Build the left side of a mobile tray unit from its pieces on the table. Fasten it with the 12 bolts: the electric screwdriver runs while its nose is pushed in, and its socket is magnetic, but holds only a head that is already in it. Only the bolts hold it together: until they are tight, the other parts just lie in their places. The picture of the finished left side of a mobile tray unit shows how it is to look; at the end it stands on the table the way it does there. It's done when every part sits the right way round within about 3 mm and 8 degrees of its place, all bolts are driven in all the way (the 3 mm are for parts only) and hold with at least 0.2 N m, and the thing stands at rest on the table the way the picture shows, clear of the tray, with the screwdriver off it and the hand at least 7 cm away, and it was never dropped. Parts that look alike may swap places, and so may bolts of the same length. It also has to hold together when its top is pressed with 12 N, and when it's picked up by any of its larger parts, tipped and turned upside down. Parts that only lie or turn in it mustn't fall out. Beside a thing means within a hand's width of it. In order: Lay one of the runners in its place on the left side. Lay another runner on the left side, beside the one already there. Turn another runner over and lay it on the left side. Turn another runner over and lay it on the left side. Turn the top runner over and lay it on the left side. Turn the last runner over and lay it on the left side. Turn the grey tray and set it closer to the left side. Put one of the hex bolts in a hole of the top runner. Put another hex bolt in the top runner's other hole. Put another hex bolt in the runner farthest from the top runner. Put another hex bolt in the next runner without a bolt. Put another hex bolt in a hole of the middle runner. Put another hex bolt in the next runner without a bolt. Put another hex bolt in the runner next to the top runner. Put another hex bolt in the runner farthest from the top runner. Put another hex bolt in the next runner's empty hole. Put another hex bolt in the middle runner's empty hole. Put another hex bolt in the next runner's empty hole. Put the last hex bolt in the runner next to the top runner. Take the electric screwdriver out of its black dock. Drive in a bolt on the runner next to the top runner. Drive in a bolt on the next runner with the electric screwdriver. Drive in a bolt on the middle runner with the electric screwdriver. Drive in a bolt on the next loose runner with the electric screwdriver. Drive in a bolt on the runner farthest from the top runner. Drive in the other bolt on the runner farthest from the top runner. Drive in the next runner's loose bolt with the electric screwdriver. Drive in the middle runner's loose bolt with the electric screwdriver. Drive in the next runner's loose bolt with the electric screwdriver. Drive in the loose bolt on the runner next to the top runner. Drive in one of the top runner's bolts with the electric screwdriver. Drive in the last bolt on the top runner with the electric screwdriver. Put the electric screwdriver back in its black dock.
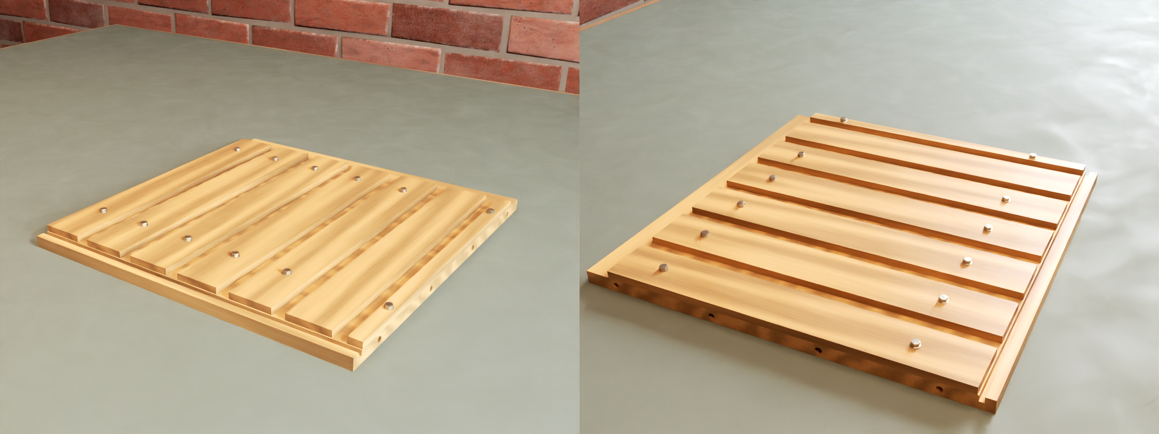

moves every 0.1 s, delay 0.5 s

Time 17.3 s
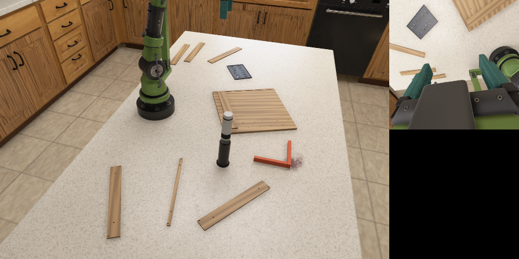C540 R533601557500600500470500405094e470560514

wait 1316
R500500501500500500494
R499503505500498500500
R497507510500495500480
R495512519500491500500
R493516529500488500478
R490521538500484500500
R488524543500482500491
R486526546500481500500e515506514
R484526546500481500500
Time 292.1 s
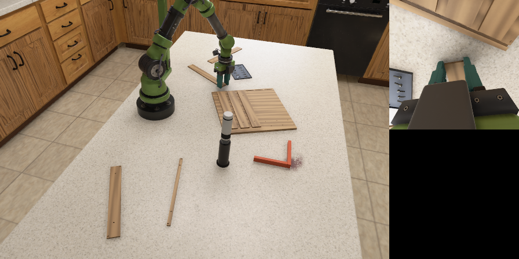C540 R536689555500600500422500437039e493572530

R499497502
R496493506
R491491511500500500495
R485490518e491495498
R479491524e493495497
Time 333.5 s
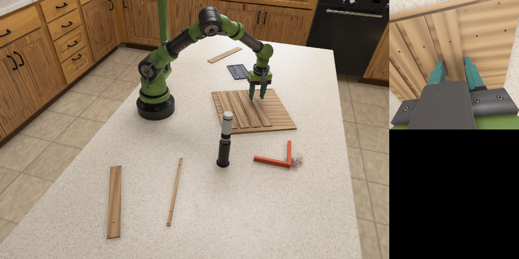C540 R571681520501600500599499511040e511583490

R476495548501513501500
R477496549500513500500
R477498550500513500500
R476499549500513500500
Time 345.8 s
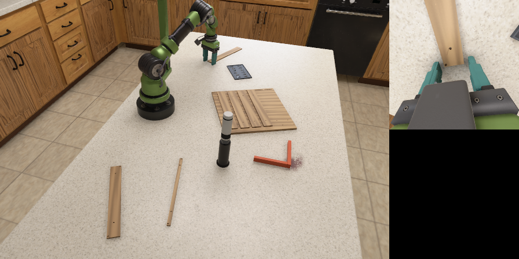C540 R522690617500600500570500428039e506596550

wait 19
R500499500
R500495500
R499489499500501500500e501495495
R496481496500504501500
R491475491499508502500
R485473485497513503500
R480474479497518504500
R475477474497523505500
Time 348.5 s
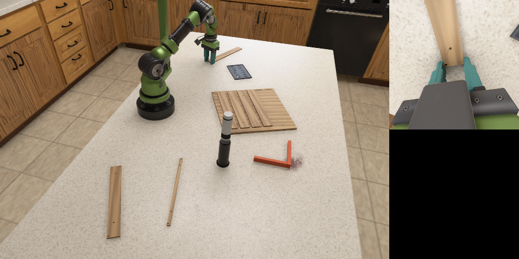C540 R522688617500600500570500428037e506595549

R473479470497526507500
R472478469496526509500
R474474471497525511500
R476468473497523514500
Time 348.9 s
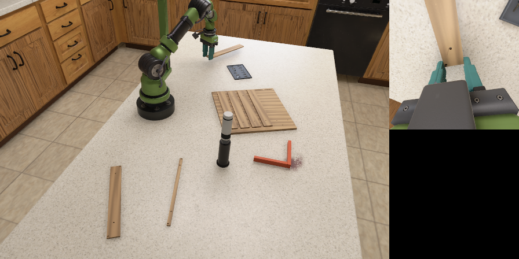C540 R517678612497600498558500419037e503586544

R479462475498521518500
R482457478499518521500
R485452482500515523500
R488450485502513525500
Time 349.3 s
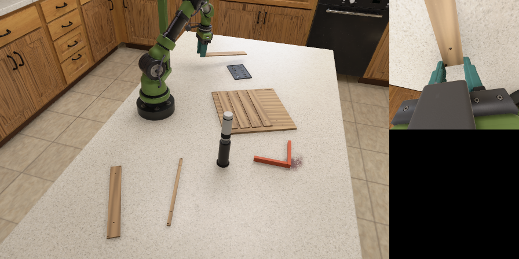C540 R505667598483598497520501402037e497575533

R490450487504511526500e501497478
R491451488505510527500
R492454489505509527500
R493460490507507527500
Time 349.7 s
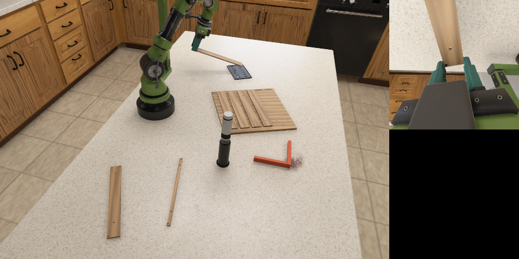C540 R498652589459591502495500400037e492568521

R495466491508506528500
R497472493508505528500
R498479494509504527500
R498487494509504527500
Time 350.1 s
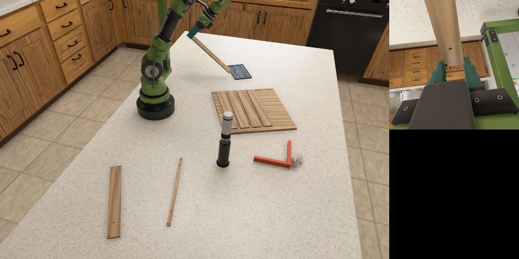C540 R493631584430570516478500402037e492567512

R500494495509504526500
R500502496509503525500
R501507497509502523500
R501512497508501519500
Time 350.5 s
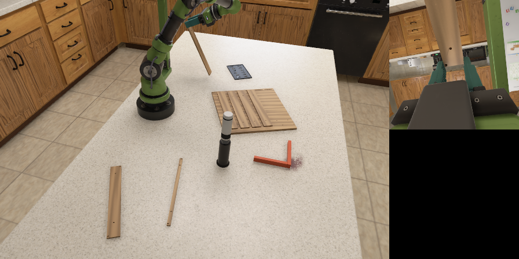C540 R491617580411535529469500405037e498570506

R502514498506501514500
R504514497503500509500
R507513497502500505500
R512511496
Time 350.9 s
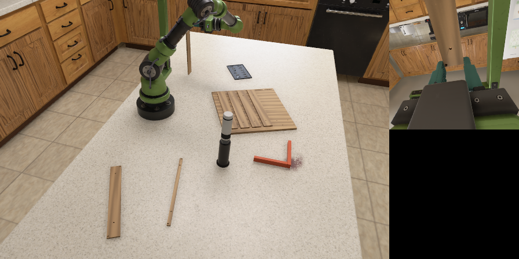C540 R491616578407495535465500406037e510579503

R516510494500500499500
R520511492499500497500
R523514490498500496500
R526516489498500494500
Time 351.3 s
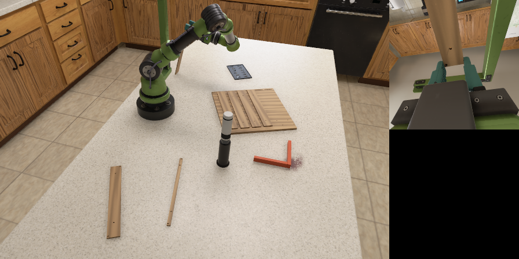C540 R492622577410474535464500407037e519589502

R527518489497500492500
R527521490495500489500
R527524489494500485500
R526526488492500479500
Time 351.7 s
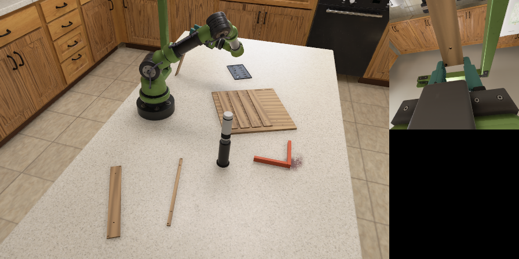C540 R500625574410474535464500407037e522594499

R525528489491500476500
R523529490490500474500
R522530490489500472500
R521530491489500472500
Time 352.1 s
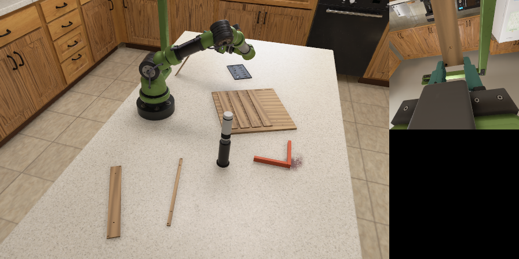C540 R512632570408486536464500407037e525599497

R520531492489500472500
R518531492489500473500e488482507
R517531493489500473500
R516533494489500473500
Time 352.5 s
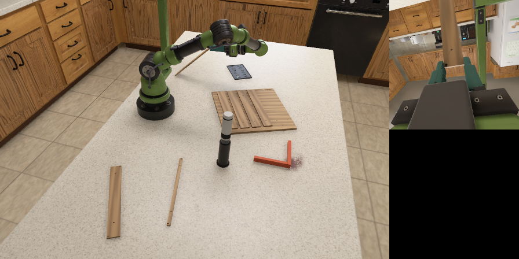C540 R522644565409522535464500407037e522595499

R514534495489500473500
R511534495489500473500
R510534495489500473500
R508532496490500474500
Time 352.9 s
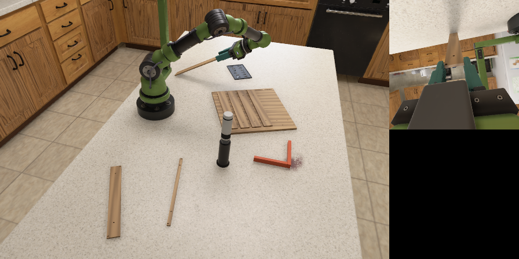C540 R530657562426561529464500407037e517587502

R507530497491500475500
R506527499491500478500
R505523500493499482500
R503518500495499487500
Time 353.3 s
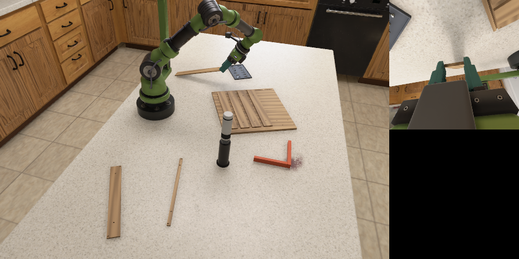C540 R536671560456588517464500407037e510579507

R501513500497500491500
R500508500498500494500
R501504500
R501502500499500498500
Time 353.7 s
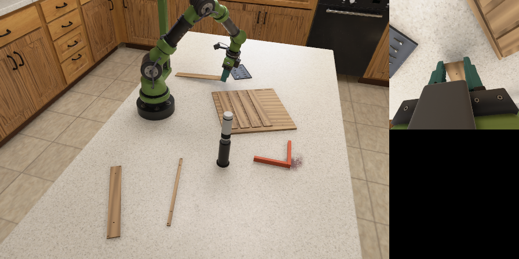C540 R539684559488599504463500407038e505575515

hold
hold
hold
hold
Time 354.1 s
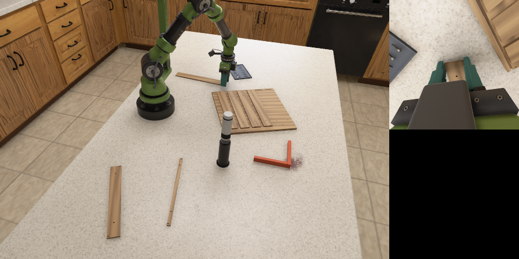C540 R539689559500600501464500407037e503575518

hold
hold
hold
hold
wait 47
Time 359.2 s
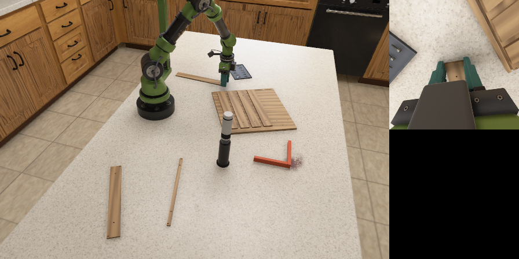C540 R539689559501600500464500407037e503575519

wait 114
R500501500
hold
hold
hold
hold
R500501500500500501519
hold
hold
hold
hold
hold
R500499500
R499497501
R496495502
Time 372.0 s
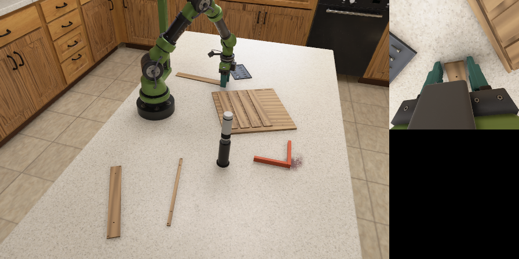C540 R539689559500600500464500407056e504575519

R490493504
R483491507500500500495
R473490510e485490500
R465492513
R461496515500501500500
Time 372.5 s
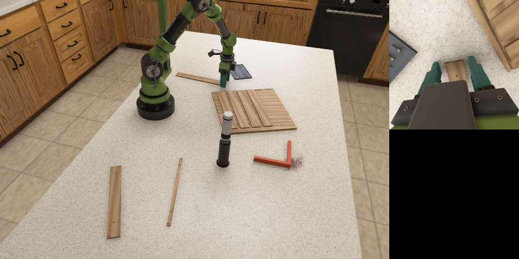C540 R538688559500600500464500407056e503575519

R459500517
R463503515
R470504513
R478504509
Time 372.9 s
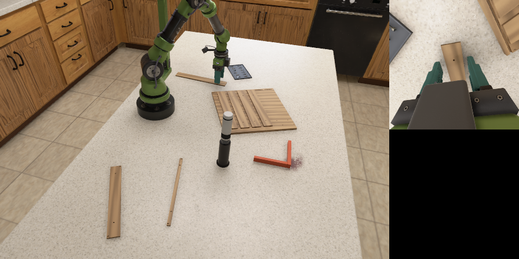C540 R528684563500600500464500407051e497571519

R485504505
R493502502
hold
hold
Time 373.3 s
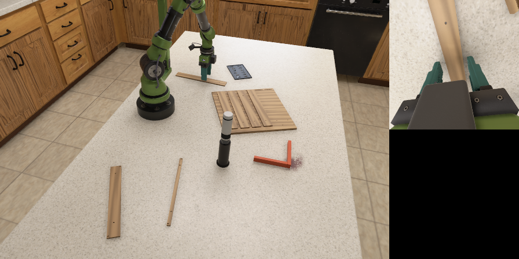C540 R512685569500600500463500407051e491568524

R500500500
hold
hold
hold
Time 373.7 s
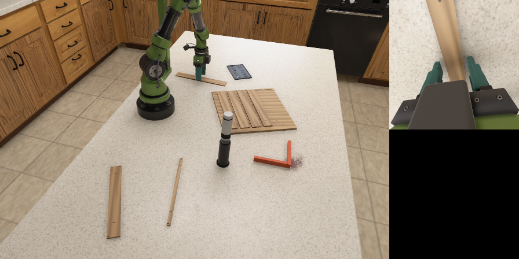C540 R508686571500600500463500407051e490568525

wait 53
R500503500
R500506500
R500508500
R500507500
R500505500
hold
hold
R500500500500500500496
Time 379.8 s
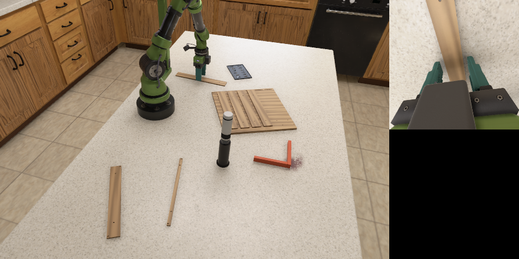C540 R508688571500600500463500407051e491569526

hold
hold
hold
R500500500500500500496
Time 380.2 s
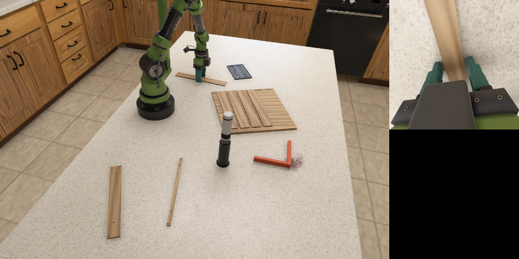C540 R508689571500600500463500407051e492570527

hold
R500500500500500500496
hold
R500500500500500500496
hold
R500500500500500500496
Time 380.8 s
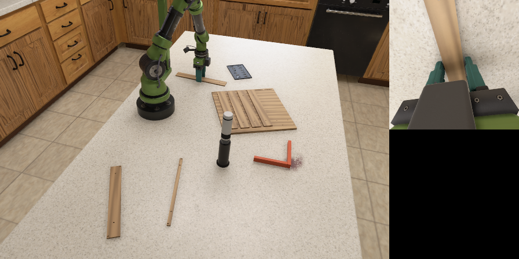C540 R508689571500600500463500407043e492570527

hold
hold
hold
hold
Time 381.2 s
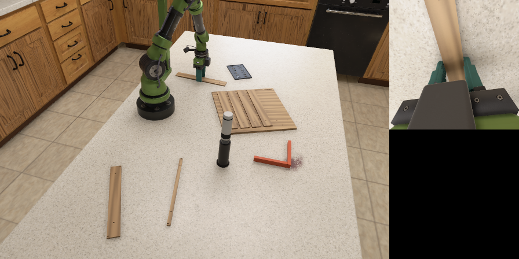C540 R508690571500600500463500407037e492570527

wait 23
R500499500
R500495500
R501490500
R503484499
R506478496500502500500
R513476490500505500500
R521477482500508500500
R529482475500512500500
R535487470500515500500
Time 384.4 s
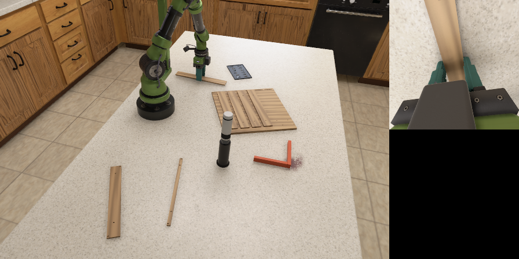C540 R509687571500600500463500407037e490568525

R540490467500516500500
R542493466500516500500
R543496466499517500500
R543498465499517500500
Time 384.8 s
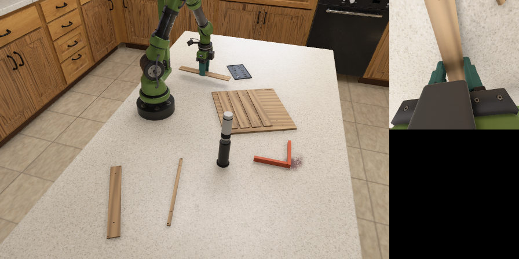C540 R515677565500600500455500411037e485564518

R543500464500517500500
R543501464500517499500e520510487
R543501464500517499500
R542502465500517500500
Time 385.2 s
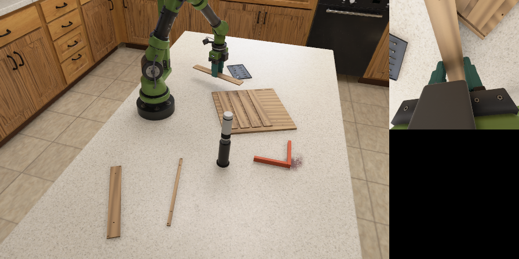C540 R535673549500600500433500426037e488565513

R542504465500517500500
R542507464499517499500
R542508465499517499500
R540509467500516499500
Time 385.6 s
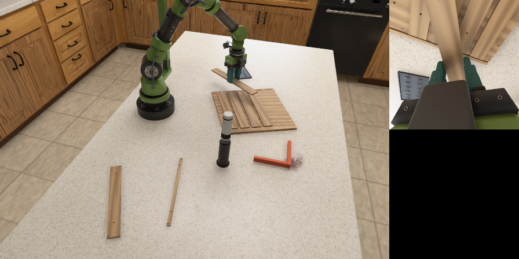C540 R551673536500600500418500443037e497569508

R535512471500514499500
R529514476500512500500
R521514483500509500500
R513513489500505499500
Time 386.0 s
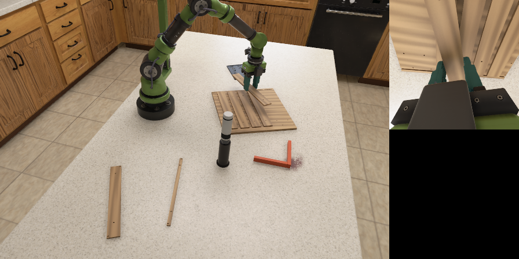C540 R569675521500600500406500465037e507577504

R506511496500502499500
R502508500
R500504501
hold
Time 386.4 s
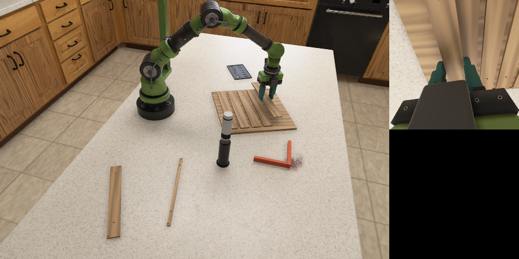C540 R583680509499600500401499485037e516586502

hold
hold
hold
hold
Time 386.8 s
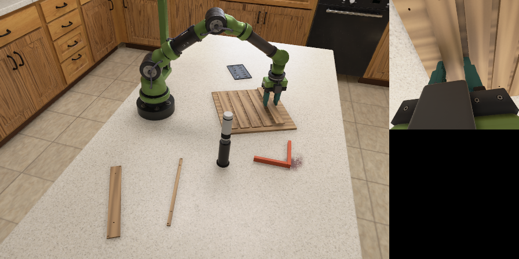C540 R586685508500600500401500488037e518589501

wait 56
R500501501
R500503501
R500504501499501500500
R500504500
R500503500500500500500
R500503500
R500503500
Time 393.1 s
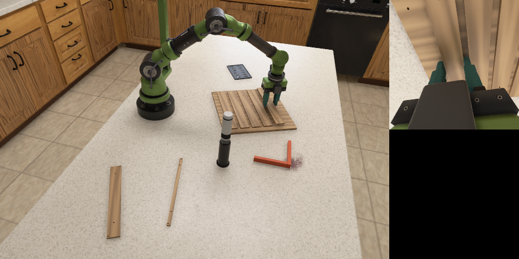C540 R585685508500600500401500488037e518589501

R500502499
R500502499
hold
R500502500
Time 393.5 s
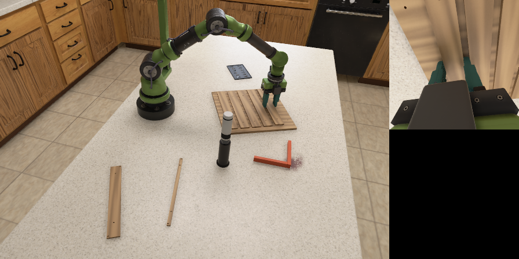C540 R585686508500600500401500489037e519589502

R500502501
R499502501
hold
R499502500
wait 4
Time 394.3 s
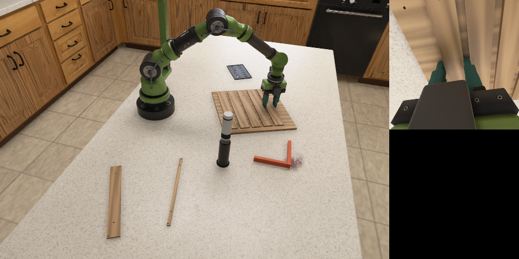C540 R585687508500600500401500488037e519589502

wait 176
R500502501
R500501501
R501501501500500500515
R501501501500500500503
R500500503
R500499507
R499498512
R498498515
R498496518
R499495519
R500494515
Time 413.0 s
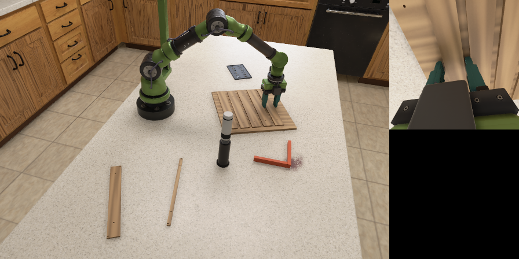C540 R586687509500600500401500488041e519590502

R500494509
R500492503
R499488499
R500486491
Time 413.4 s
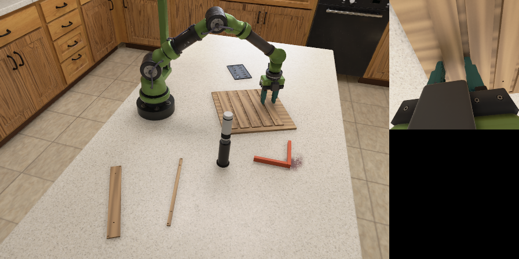C540 R585685516500600500401500488040e518589506

R501486480500501500500
R502488467500502500496
R503491456e498499478
R502494450500501501500
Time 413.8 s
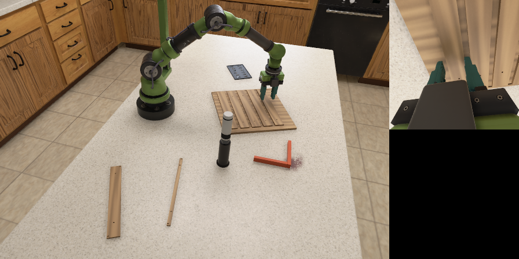C540 R585682519500600500401500488040e517587507

R502496448500501501500
R501496448500502500500
R499496447500502500496
R496496447500502500500
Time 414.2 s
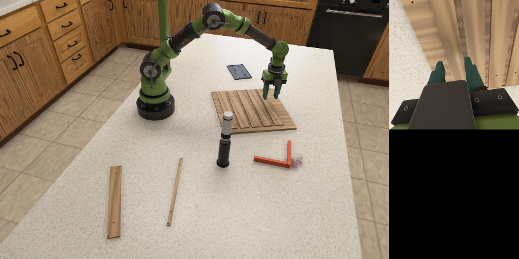C540 R585677506500600500400500490040e515585501

R492496448500502500497
R489497448
R489498448499502500500
R487499448
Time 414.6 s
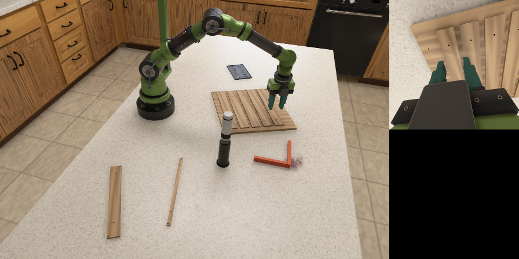C540 R586675483500600500400500493032e515586491

R485500448500502500500
R483500449
R481500452500501500500e490505476
R479500453500502500500
